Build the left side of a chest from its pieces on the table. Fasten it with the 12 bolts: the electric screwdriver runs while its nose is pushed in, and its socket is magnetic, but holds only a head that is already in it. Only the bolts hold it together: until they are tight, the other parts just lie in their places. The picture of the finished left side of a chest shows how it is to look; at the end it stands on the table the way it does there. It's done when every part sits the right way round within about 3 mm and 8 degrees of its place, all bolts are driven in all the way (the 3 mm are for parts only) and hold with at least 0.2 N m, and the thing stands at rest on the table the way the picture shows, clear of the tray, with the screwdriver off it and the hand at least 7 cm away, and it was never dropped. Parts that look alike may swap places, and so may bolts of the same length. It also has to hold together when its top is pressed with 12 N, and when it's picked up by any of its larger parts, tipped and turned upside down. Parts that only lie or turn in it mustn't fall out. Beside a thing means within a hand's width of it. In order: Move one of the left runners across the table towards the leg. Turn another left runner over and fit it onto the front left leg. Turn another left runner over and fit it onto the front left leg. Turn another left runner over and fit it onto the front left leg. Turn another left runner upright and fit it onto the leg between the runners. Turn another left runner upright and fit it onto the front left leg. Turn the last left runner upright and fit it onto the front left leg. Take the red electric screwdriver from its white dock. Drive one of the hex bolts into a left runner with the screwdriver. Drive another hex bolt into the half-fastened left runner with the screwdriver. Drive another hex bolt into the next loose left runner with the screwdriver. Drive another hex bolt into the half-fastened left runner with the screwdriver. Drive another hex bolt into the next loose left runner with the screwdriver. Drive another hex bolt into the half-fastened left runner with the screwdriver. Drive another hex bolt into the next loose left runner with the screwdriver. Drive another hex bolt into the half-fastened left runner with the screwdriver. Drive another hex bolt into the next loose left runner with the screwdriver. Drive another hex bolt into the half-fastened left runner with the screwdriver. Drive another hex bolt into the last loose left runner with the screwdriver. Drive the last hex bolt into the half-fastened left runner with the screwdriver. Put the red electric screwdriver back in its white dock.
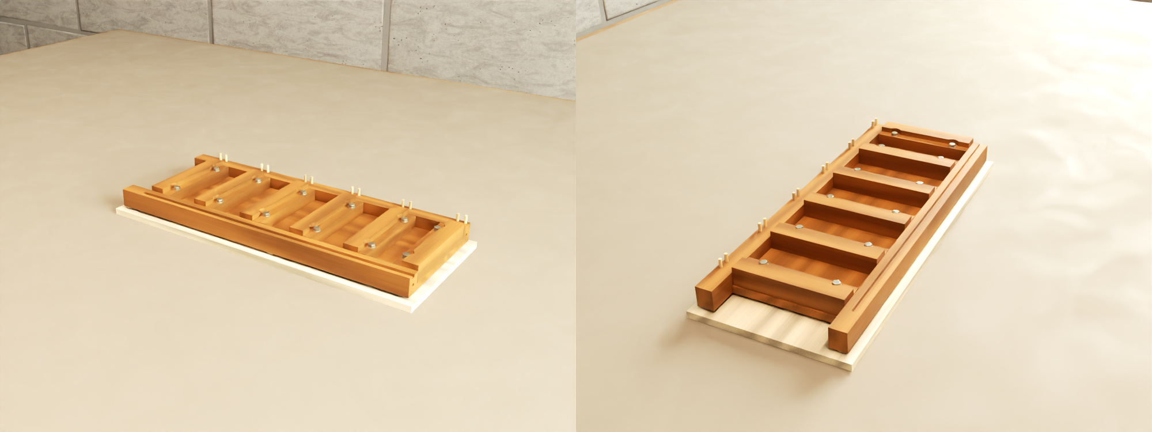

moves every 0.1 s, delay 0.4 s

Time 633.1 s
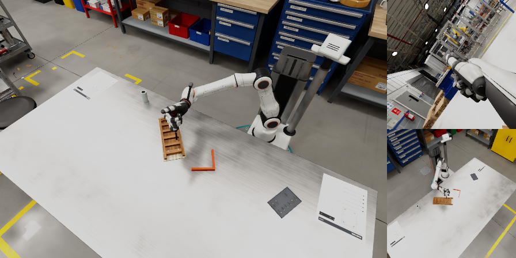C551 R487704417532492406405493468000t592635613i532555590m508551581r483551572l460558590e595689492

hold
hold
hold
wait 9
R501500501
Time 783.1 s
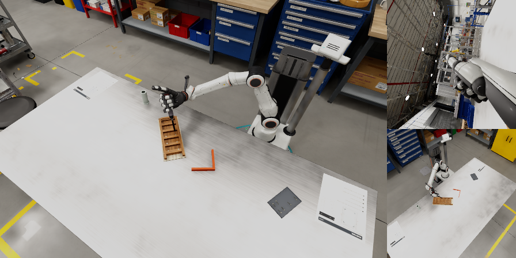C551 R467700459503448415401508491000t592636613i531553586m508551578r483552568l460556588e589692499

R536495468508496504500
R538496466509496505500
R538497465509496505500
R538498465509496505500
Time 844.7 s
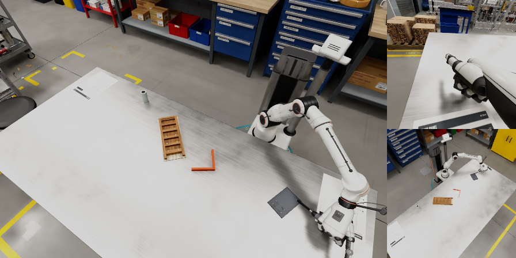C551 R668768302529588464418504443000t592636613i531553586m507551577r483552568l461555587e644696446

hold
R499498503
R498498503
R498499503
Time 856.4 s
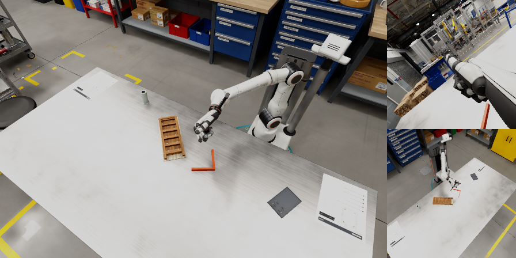C551 R523708394526527407405490471000t591636613i531553586m507551577r483552568l461555587e633681494

R458490529494502498500
R459491531493503498500
R459492532493503498500
R460492533494503498500
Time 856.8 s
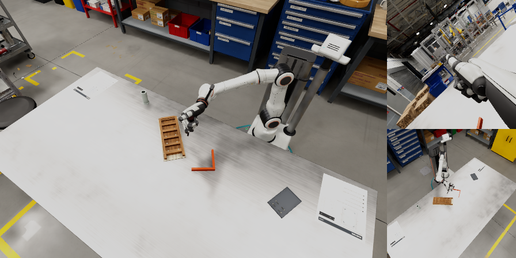C551 R504704407522517404404489476000t591636613i531553586m507551577r483552568l461555587e620682492

R461492533494503498500
R466494528494503499500
R471496522495503499500
R478500517496503499500
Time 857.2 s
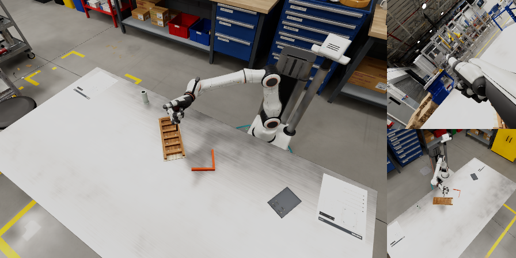C551 R485699421520506402403490479000t591636613i531553586m507551577r483552568l461555587e604685493

R482505515497502499500
R488510510498502499500
R494512505
R499511501
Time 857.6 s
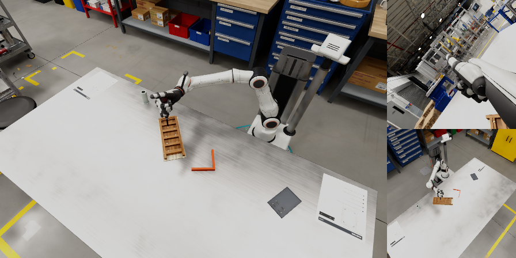C551 R469697433518497402402491483000t591636613i531553586m507551577r483552568l461555587e591691496

R501508500
R502503500
hold
R501499500501500500500
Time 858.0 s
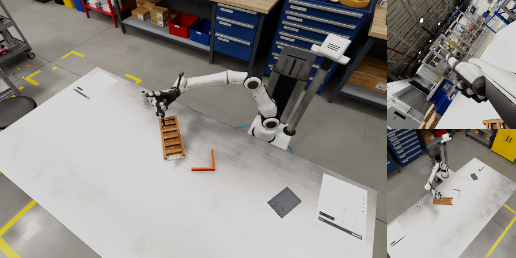C551 R463701438516493401401492485000t591636613i531553586m507551577r483552568l461555587e585694497

hold
hold
R502498500
hold
hold
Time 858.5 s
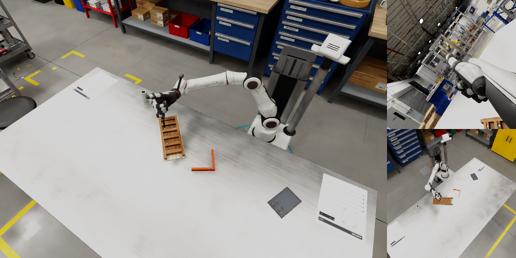C551 R463704438515492401401492486000t591636613i531553586m507551577r483552568l461555587e585694497

hold
hold
hold
hold
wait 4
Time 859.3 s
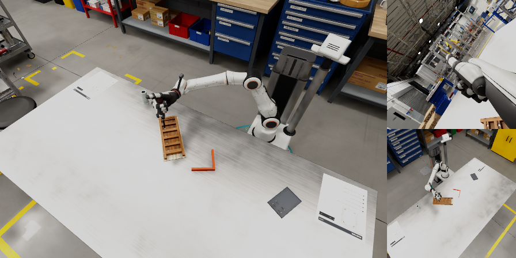C551 R463703438515492401401492485000t591636613i531553586m507551577r483552568l461555587e585694497

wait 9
R501500500
R500502499
R500503499
R501502500
hold
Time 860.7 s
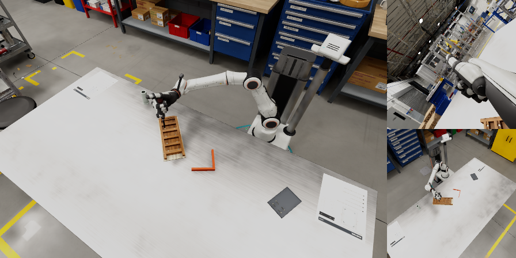C551 R463704438515492401401492486000t591636613i531553586m507551577r483552568l461555587e585694497

R501500500
R501500500
hold
R501500500
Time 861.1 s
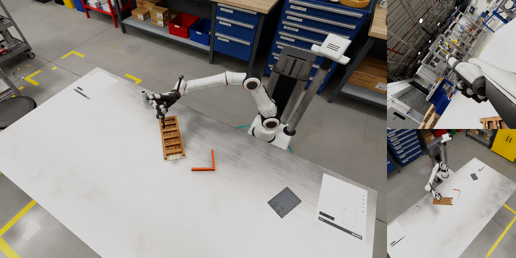C551 R463705438515492401401492485000t591636613i531553586m507551577r483552568l461555587e584694497

R501501500
R501502500
R501502500
R501502500
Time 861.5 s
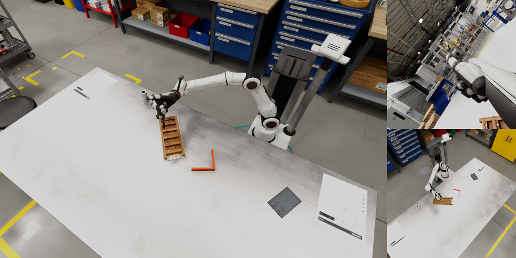C551 R463706438515493401401492486000t591636613i531553586m507551577r483552568l461555587e584695497

R502502500
R502501500
hold
hold
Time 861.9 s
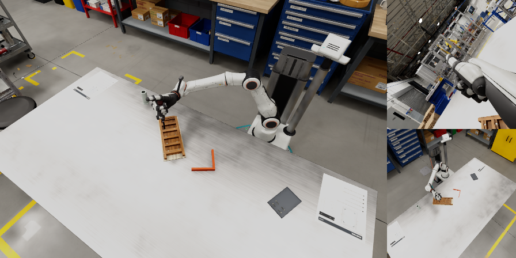C551 R463707438515493401401493486000t591636613i531553586m507551577r483552568l461555587e584695497

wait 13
R501500500
R502502500
R502504499
hold
R501503499
R501504499
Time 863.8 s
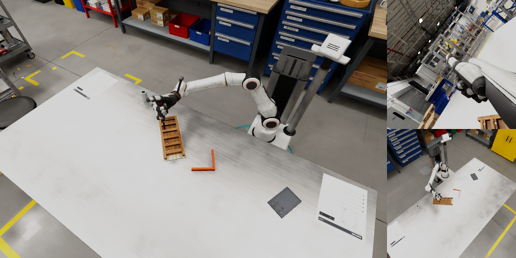C551 R463708438515493401401492485000t591636613i531553586m507551577r483552568l461555587e583695497

hold
Rl499501498
R500503500
hold
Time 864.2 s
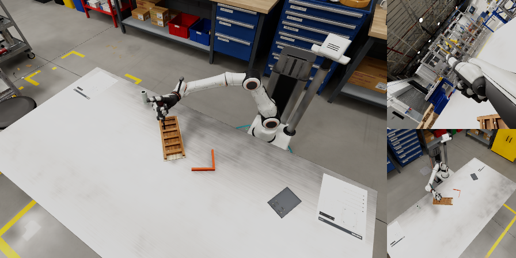C551 R463709438515494401401492485000t591636613i531553586m507551577r483552568l461555587e584695497

R500504500
hold
hold
hold
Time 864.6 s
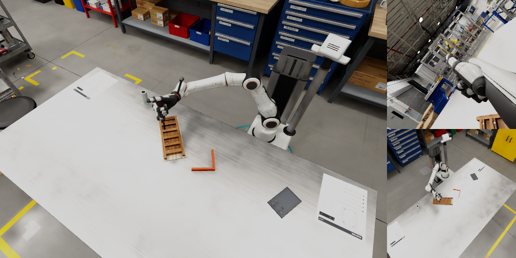C551 R463709438515494401401492485000t591636613i531553586m507551577r483552568l460555587e584695497

hold
R501504500
hold
hold
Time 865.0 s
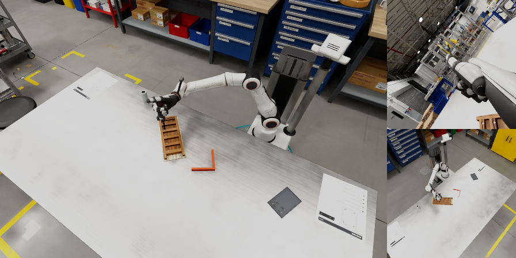C551 R463709438515494401401492485000t591636613i531553586m507551577r483552568l460555587e583695497

hold
hold
R500504500
hold
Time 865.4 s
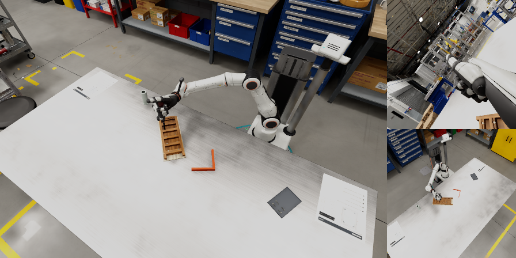C551 R463710438515494401401492485000t591636613i531553586m507551577r483552568l460555587e584695497

hold
hold
hold
R501504500
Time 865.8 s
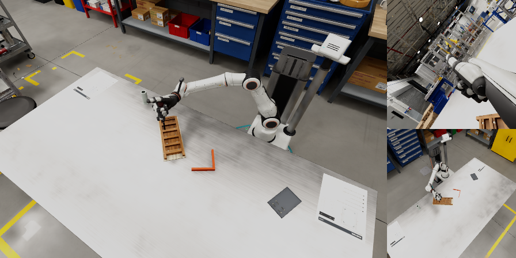C551 R463710438515494401401492485000t591636613i531553586m507551577r483552568l460555587e583695497

hold
hold
hold
hold
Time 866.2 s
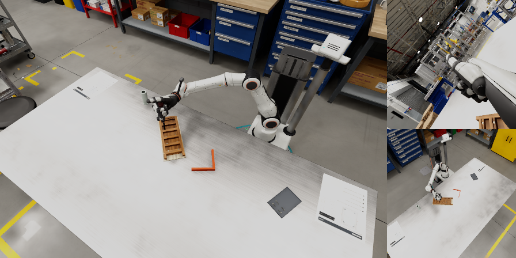C551 R463710438515494401401492485000t591636613i531553586m507551577r483552568l460555587e583695497

R500504500
hold
hold
hold
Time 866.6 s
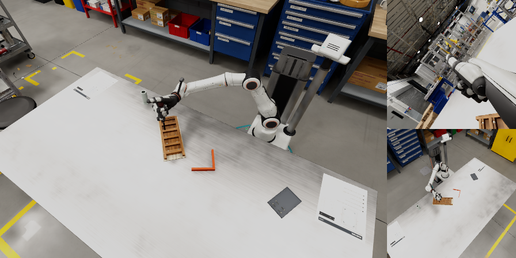C551 R463710438515494401401492485000t591636613i531553586m507551577r483552568l460555587e583695497

hold
R500504501
hold
hold
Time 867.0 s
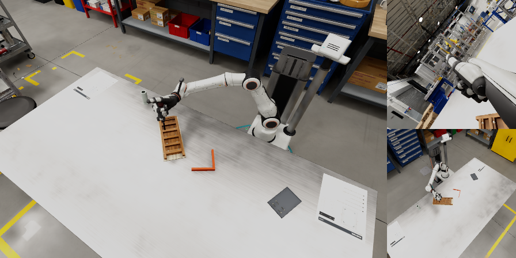C551 R463710438515494401401492485000t591636613i531553586m507551577r483552568l460555587e583695497

R501504500
hold
hold
hold
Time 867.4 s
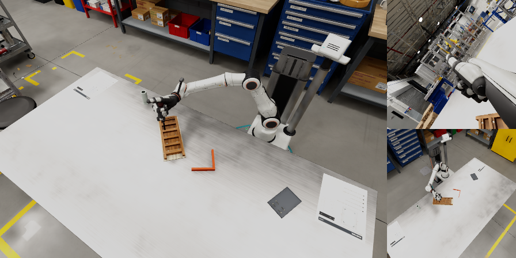C551 R463711438515494401401492485000t591636613i531553586m507551577r483552568l460555587e583695497

R500504500
hold
hold
hold
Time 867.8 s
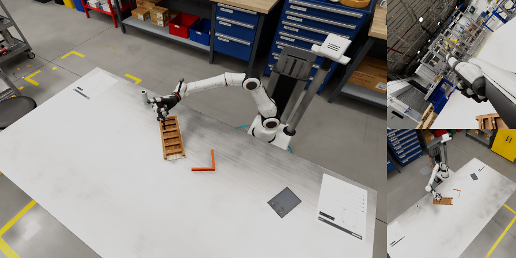C551 R463711438515494401401492485000t591636613i531553586m507551577r483552568l460555587e583695497

hold
hold
Rr500501499l500501498
hold
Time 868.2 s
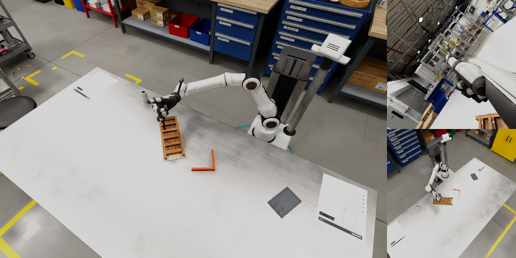C551 R463711438515494401401492485000t591636613i531553586m507551577r483552568l460555587e583695497

hold
hold
hold
hold
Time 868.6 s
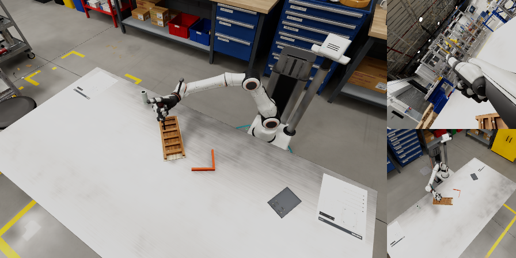C551 R463711438515494401401492485000t591636613i531553586m507551577r483552568l460555587e583695497

hold
hold
hold
hold
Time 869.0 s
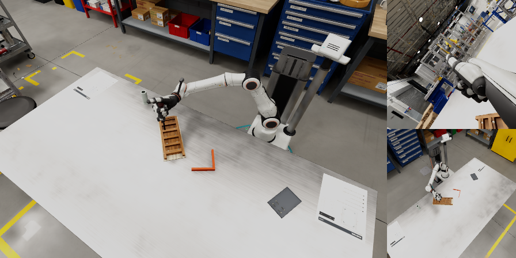C551 R463711438515494401401492485000t591636613i531553586m507551577r483552568l461555587e583695497

hold
hold
hold
hold
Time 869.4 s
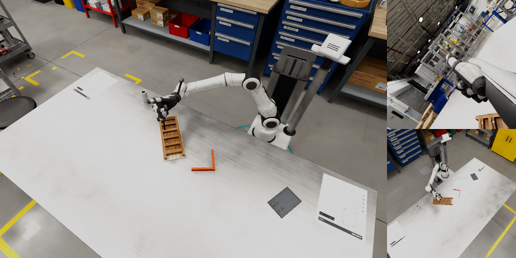C551 R463711438515494401401492485000t591636613i531553586m507551577r483552568l461555587e583695497

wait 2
R500501503498500499500
R499497508496500499500
R497494516492500499500
R495493524488500497500
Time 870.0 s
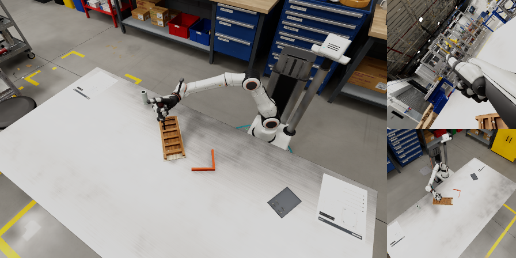C551 R463711438515494401401492485000t591636613i531553586m507551577r483552568l461555587e583695497

R493493530485501496500
R492495533484501496500
R492497532484502496500
R492499531484502496500
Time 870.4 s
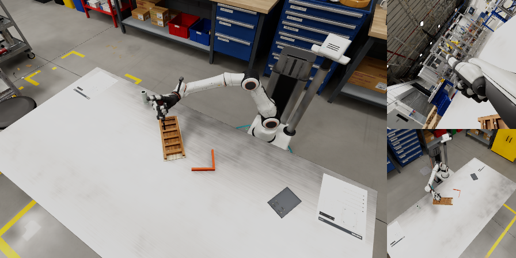C551 R462708442515486402401492486000t591636613i531553586m507551577r483552568l461555587e582696498

R493501528486502496500
R494501523489502496500
R496501516492502497500
R499499508496501499500
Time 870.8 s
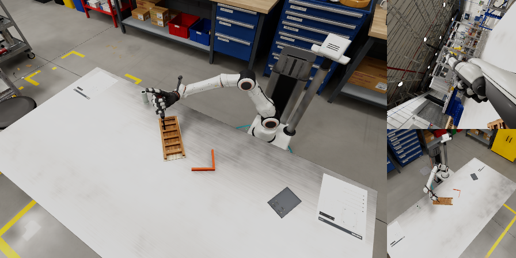C551 R458705457511461408401496490000t591636613i531553586m507551577r483552568l461555587e578699501

R501497504
R501495502
R501492503
R500489504500500500500
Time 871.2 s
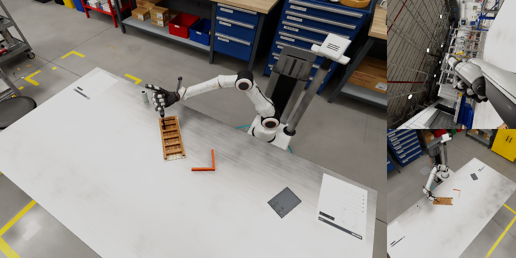C551 R455705466506447416400499494000t591636613i531553586m507551577r483552568l460555587e576701503

R500487505
R500487505
R500490504
hold
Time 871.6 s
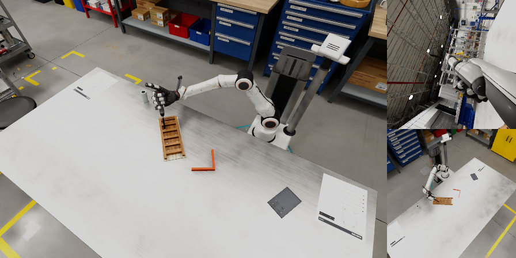C551 R455703468506446416400499494000t591636613i531553586m507551577r483552568l460555587e576701504

hold
R501498499
hold
hold
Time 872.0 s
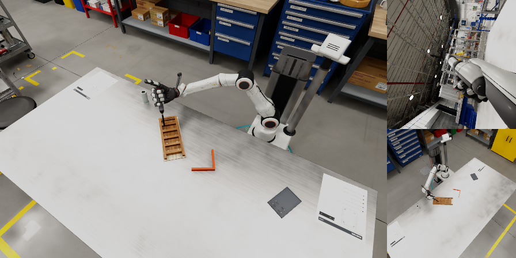C551 R454699470506446416400500494000t591636613i531553586m507551577r483552568l460555587e576700504

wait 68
R504493498
R508486494501499501500
R516485485502498501500
R523490477502497501500
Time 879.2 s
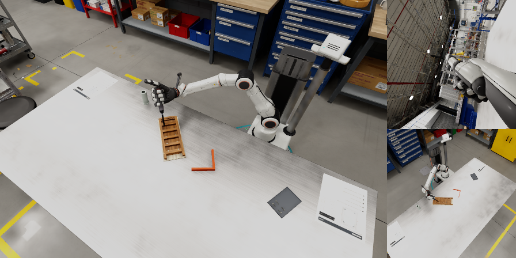C551 R454699470506446416400500494000t591636613i531553586m507551577r483552568l460555587e577700504

R529494471502495502500
R533496467503494503500
R536497466503494503500
R537497464503493503500
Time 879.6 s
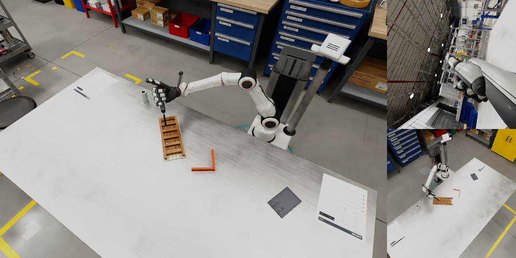C551 R459695465507447416400499492000t591636613i531553586m507551577r483552568l460555587e580698503

R538497464504493503500
R539497464504493503500
R539498466503493503500
R538499467503492504500
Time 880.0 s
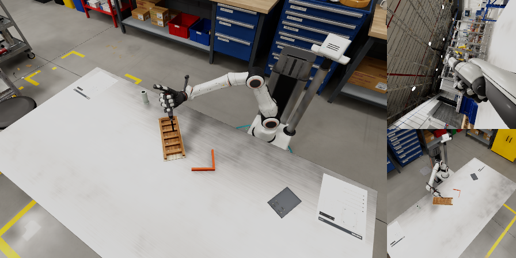C551 R474694451515450415401497484000t591636613i531553586m507551577r483552568l460555587e588692498

R539498467504492504500
R540497467504493503500
R540497467504493503500
R539497467504493503500
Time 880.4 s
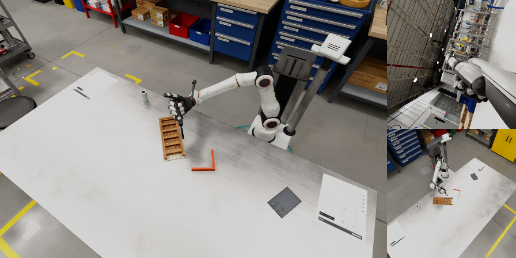C551 R491694435524453415403495475000t591636613i531553586m507551577r483552568l460555587e598687494

R539498467503493503500
R539500468503493504500
R539500468504493504500
R539498468504493503500
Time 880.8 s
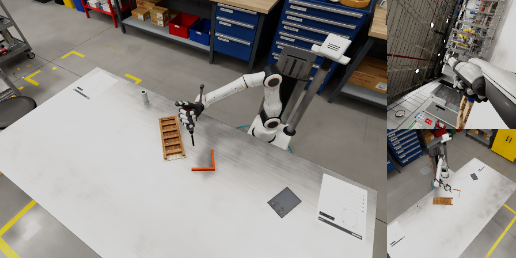C551 R508693421534458416406493466000t591636613i531553586m507551577r483552568l460555587e608684492

R539497468504493503500
R541499468504493503500
R542500468504494503500
R541500469503494503500
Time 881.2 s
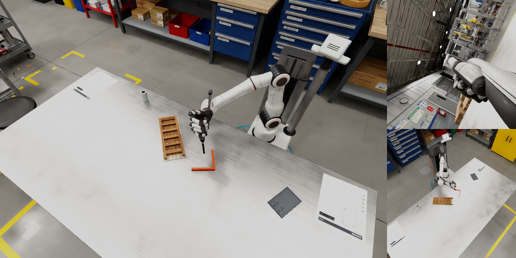C551 R525694406544463418410491457000t591636613i531553586m507551577r483552568l460555587e616683490

R540500470503493503500
R542501469504493504500
R542501470504494504500
R542501470504494503500
